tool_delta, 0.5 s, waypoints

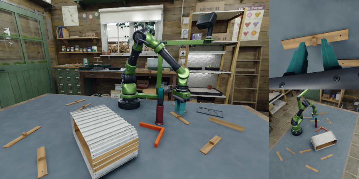R 269 316 686, 0 100 0, -33 0 94, 30. Camera 366, 0 26 97, 100 0 0

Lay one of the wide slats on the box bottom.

R498499532500500500500
